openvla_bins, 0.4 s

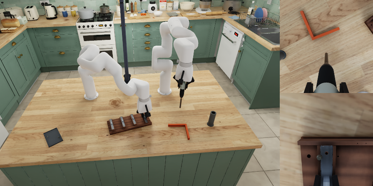R 34 162 1406, 4 80 60, -95 21 -22, 14. L 277 -50 1230, 3 80 59, -92 -21 33, 34. Camera 1028, -3 -80 -60

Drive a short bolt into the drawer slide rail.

128 127 127 128 128 128 57 128 128 128 128 128 128 0
